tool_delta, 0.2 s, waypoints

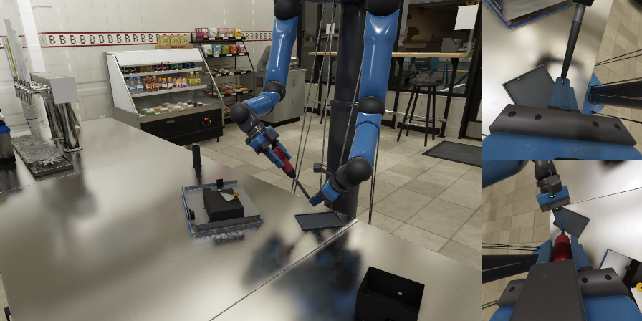R 138 396 1054, 65 71 -28, -61 27 -74, 36. L 244 536 1019, -45 73 51, 56 -22 80, 1. Base. Camera 597, -1 35 94, 100 3 0

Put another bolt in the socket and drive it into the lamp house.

R500500501497501514465 L500500500500500500499 B500499500
